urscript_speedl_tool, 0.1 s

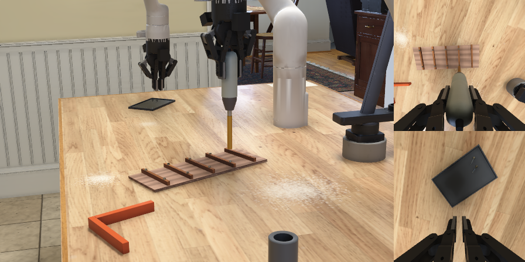R -134 358 1876, -4 100 7, 88 0 47, 10. L 65 214 1285, 0 100 0, 84 0 55, 36. Camera 450, -1 27 96, 100 3 0

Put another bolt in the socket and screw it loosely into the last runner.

speedl(in_tool([0.091, 0.020, 0.041, -0.06, -0.17, 0.74]), a=5) # right
rq_move(225) # right
speedl(in_tool([0.000, 0.000, 0.000, 0.00, 0.00, 0.00]), a=5) # left
rq_move(178) # left
